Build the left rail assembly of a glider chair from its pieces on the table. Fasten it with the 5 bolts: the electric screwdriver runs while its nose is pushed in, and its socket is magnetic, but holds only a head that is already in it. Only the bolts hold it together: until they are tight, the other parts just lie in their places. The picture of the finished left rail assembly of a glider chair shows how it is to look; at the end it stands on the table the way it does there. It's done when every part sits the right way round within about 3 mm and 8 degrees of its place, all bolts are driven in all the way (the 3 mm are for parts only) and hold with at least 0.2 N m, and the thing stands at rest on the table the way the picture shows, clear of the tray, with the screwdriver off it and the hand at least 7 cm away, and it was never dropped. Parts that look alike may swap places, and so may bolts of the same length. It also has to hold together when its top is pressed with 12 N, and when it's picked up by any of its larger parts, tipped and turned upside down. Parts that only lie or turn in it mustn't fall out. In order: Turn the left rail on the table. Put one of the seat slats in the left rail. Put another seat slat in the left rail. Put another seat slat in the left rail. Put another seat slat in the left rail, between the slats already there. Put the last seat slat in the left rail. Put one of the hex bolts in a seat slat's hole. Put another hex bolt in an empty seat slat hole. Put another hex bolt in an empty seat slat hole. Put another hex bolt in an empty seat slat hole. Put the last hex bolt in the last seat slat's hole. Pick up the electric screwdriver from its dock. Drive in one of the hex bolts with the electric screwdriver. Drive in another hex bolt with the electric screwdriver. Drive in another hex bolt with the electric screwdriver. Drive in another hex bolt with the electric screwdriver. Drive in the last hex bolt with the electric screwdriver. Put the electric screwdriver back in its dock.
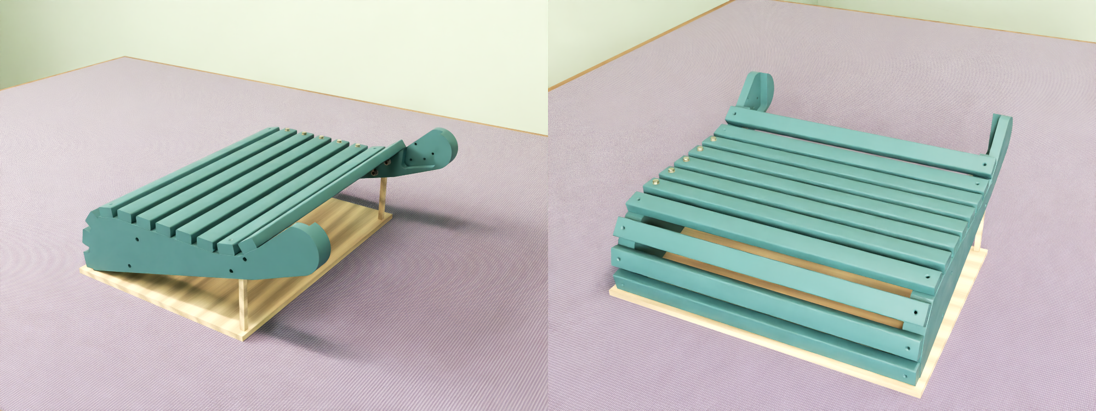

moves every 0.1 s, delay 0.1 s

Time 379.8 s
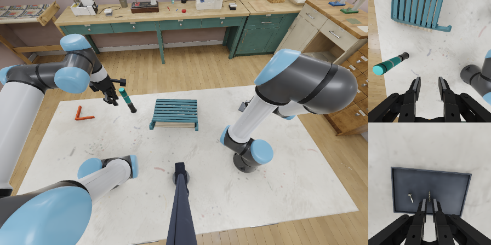C560 R626707393503600505588500452012 L408632358500600500520500402037

hold
hold
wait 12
R500496500
R500486500
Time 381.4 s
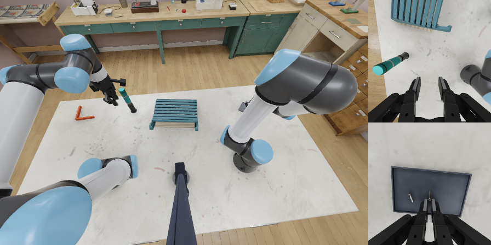C560 R626707393502600505588500452006 L408632358500600500520500402037

R493477500499501502500
R479473500496504507500
R465475500492506512500
R455482498489507516500
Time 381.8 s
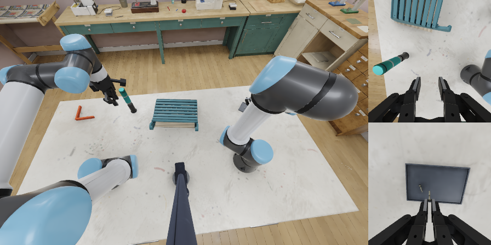C560 R620697393496600502586504449006 L408632358500600500520500402037

R449487497488507518500
R447488498488508519500
R445488498487508519500
R447488498486507519500
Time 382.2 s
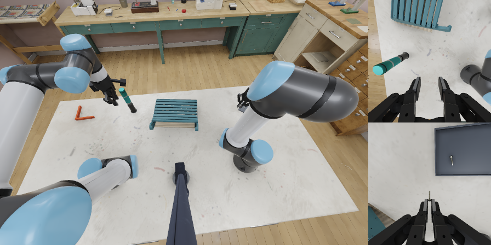C560 R598691392471595487577515438006 L408632358500600500520500402037

R448488498486507518500
R449488499486508518500
R448488500485507518500
R448488500484506517500
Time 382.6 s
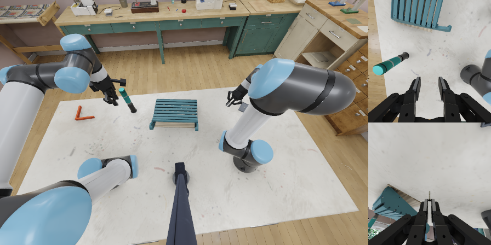C560 R575686392447580473565519427006 L408632358500600500520500402037

R448488499484506517500
R448488499484506517500
R449488499483506516500
R449487498483505516500
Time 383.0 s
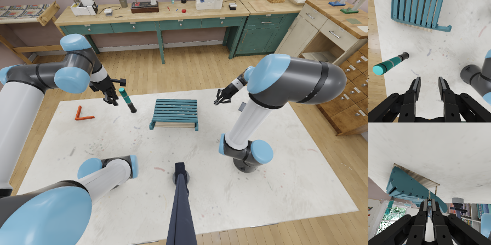C560 R552680392428558462555514418006 L408632358500600500520500402037

R450487498483504516500
R452489499483503516500
R457493499485503514500
R465500499487503511500
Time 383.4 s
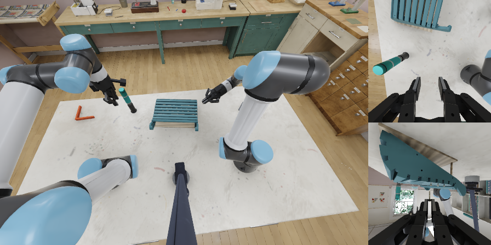C560 R531675391416531455549505413006 L408632358500600500520500402037

R476507500491502508500
R488512500
R496512500
hold
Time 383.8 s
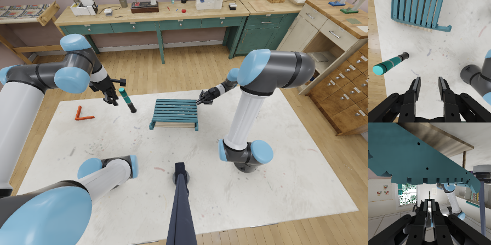C560 R522678391413518454547500412006 L408632358500600500520500402037

R500502500500500500500
hold
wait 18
R500501500
R501502500499500500500
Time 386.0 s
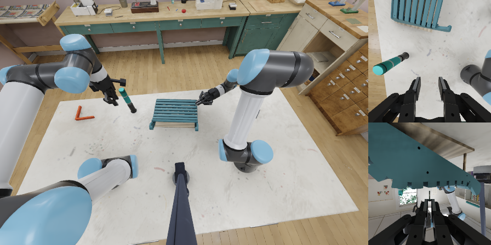C560 R522679391413518454547501412006 L408632358500600500520500402037

R502503500
R502502500
R501502500
hold
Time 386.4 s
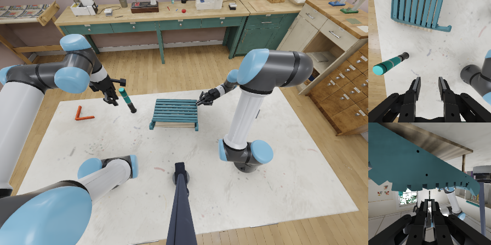C560 R523680391413518454547500412006 L408632358500600500520500402037

hold
R499501500
hold
R499501499
